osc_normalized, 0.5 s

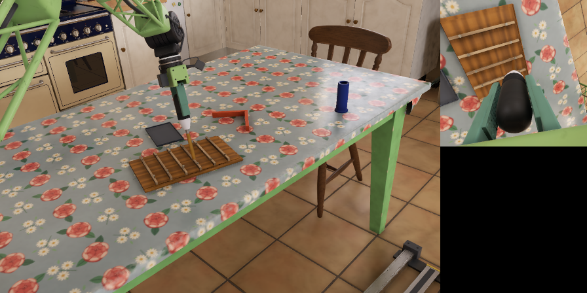R 980 -62 157, -23 -22 -95, -72 -62 32, 36. Base. Camera 28 -458 633, 83 26 -50, 25 -96 -7

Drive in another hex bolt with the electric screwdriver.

[-0.299, 0.049, 0.121, 0.284, -0.336, 0.004, 1.00, 0.000, 0.000, 0.000]
